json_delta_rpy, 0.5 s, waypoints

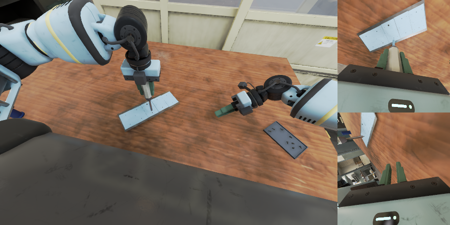R 493 -143 831, -28 71 -64, 31 -57 -77, 15. L 466 163 929, 0 0 -100, 16 -99 0, 30. Base. Camera 194 15 1256, 51 12 -85, 22 -97 0

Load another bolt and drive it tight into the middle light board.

{"right": {"position": {"x": 7.7, "y": -80.2, "z": 5.6}, "rotation": {"roll": -24.3, "pitch": 14.7, "yaw": -30.8}, "grip": 0.08}, "left": {"position": {"x": 0.4, "y": -0.3, "z": -7.0}, "grip": 0.13}, "base": {"forward": 0.0, "left": -0.3, "turn_left": 0.0}}
